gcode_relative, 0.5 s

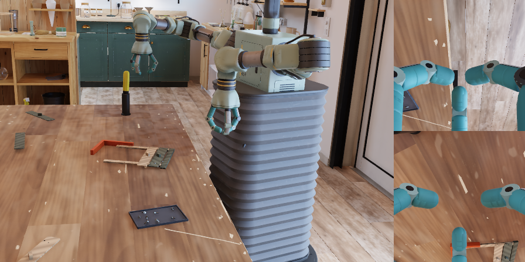R 386 -490 233, 0 1 -100, -38 93 1, 51, tips 0 -33 134, 29 17 135, -29 17 135. L 365 289 175, 0 0 -100, -97 -23 0, 15, tips 0 16 133, 13 -7 133, -14 -8 133. Base. Camera 1088 1597 644, -41 -86 -30, -91 42 4

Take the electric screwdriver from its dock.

T1 G91 G1 X6.8 Y-105.2 Z30.6 A-0.1 B0.1 C-26.0 S67.4
T1 M100 (thumb) 0.0 -6.5 8.6
T1 M100 (index) 5.4 3.3 7.5
T1 M100 (middle) -5.3 3.8 7.5
T2 G91 G1 X0.1 Y-0.3 Z0.0 A0.0 B0.0 C0.0 S15.1
